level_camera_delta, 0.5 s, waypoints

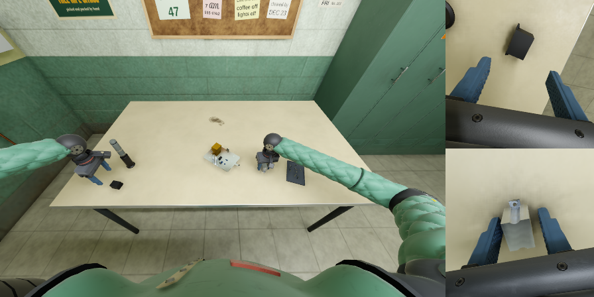R 238 711 499, -1 100 0, -99 -1 -13, 45. L -570 616 385, 0 100 0, 1 0 -100, 70. Base. Head -1 47. Camera 726, 0 74 67, 100 0 0

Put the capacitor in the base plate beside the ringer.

R500500501500500500472
